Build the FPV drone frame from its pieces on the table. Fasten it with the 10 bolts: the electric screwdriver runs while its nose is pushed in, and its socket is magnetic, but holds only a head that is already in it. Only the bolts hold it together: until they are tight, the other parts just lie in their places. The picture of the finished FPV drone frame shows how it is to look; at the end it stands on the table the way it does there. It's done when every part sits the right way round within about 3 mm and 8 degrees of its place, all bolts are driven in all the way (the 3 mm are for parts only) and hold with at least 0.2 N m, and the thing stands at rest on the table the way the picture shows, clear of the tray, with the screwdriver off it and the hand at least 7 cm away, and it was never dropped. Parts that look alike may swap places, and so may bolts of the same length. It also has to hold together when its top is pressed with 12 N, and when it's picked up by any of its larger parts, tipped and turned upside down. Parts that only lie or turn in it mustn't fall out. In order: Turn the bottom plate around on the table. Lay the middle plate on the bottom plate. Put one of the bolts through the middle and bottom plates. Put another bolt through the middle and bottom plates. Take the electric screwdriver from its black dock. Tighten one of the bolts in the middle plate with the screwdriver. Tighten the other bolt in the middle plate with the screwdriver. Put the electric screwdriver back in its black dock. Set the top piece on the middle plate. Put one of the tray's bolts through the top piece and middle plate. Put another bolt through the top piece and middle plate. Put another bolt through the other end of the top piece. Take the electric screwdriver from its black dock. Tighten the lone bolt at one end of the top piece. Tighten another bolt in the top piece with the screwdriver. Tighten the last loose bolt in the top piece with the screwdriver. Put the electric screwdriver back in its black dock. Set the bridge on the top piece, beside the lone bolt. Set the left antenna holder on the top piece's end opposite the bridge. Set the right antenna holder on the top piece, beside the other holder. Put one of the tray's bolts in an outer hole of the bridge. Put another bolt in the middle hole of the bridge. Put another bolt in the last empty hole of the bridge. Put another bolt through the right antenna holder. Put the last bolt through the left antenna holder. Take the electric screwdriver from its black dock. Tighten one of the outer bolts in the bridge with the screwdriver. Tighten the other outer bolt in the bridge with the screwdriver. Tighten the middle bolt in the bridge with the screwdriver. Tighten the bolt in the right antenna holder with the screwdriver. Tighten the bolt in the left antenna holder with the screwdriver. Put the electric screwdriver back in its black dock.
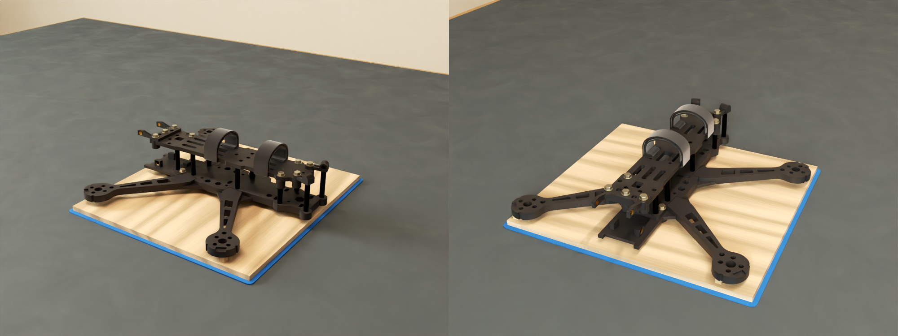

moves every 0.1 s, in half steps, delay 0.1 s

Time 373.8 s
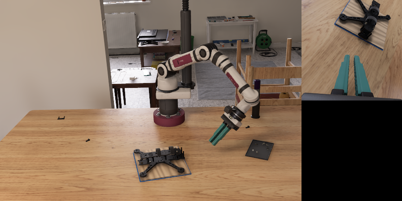C523 R557691576441580490449472581010

R604510507525464459500
R604512510522462460500
R602512513521462461500
R600512517519462462500
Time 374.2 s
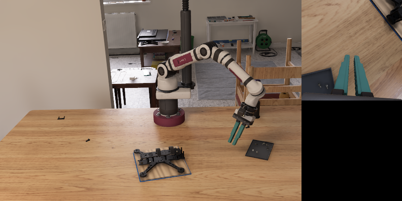C523 R576693578465593493426476562010

R594514518516462462504
R584520518511466466500
R570524518509472472500
R549526514506480480497
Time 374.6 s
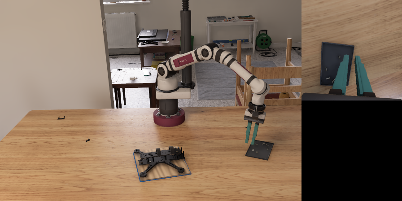C523 R596696581490599498408491538014

R530526509503488488500
R514522505
R504516501
R500508500499500497500
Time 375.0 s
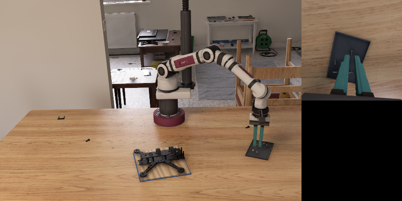C523 R603701583499600500404499528011

hold
hold
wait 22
R500502500
R498508492500498500500
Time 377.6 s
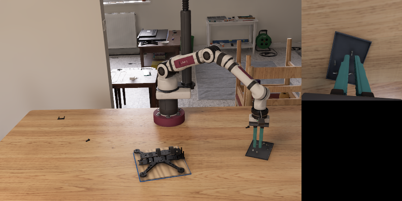C523 R603702583500600500404500528011

R497514486
R497518483500496500500
R496520485
R497520491
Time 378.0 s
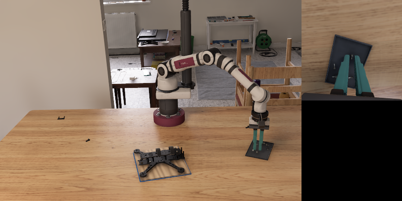C523 R603704581500600500404500526011

R499518494
R501512498
R500508500500500500489
hold
